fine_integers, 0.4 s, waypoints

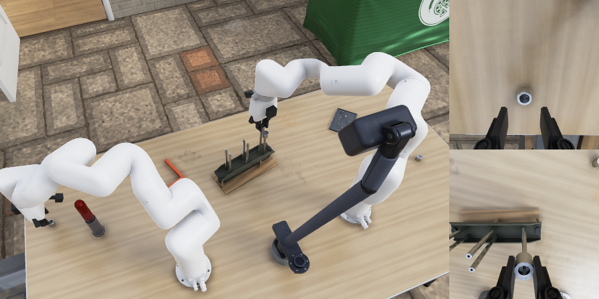R 418 -82 238, -1 0 -100, 22 -98 0, 23. L 424 801 74, 1 0 -100, -100 0 -1, 42. Camera -383 346 1256, 57 -19 -80, -35 -94 -2
41831,-8185,23812,-31205,-3405,115,2277,42378,80090,7441,-22223,22156,-70,4182

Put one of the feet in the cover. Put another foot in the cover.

41822,-8188,22683,-31206,-3412,116,10,42398,80091,7426,-22237,22167,-92,4183
